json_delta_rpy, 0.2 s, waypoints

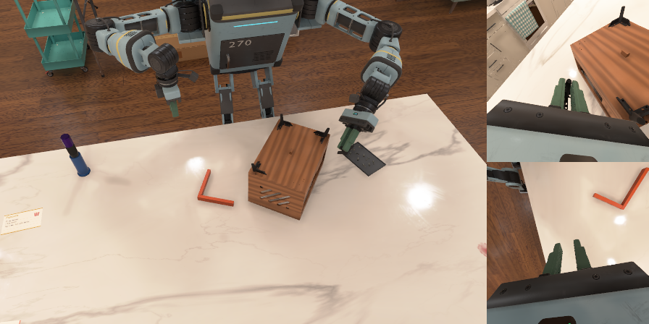R 440 -352 240, 0 0 -100, 99 15 0, 23. L 712 165 225, 57 -61 -54, -82 -35 -46, 12. Base. Camera 1421 -304 1082, -63 13 -76, 20 98 -1

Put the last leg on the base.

{"right": {"position": {"x": 0.0, "y": -0.1, "z": -0.2}}, "left": {"position": {"x": 23.6, "y": -45.9, "z": 15.2}, "rotation": {"roll": -10.5, "pitch": 6.9, "yaw": 7.6}, "grip": 0.07}}
